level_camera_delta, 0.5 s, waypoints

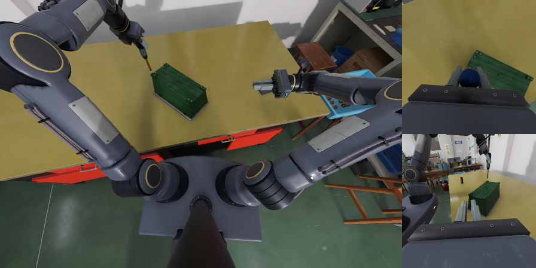R 232 442 409, -99 15 5, 5 0 100, 9. L -271 406 613, 13 89 44, 95 1 -31, 35. Base. Camera 1469, 0 92 39, 100 0 0

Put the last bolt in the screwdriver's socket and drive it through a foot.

R501500500500500499501 L500505499500499500465 B500500499
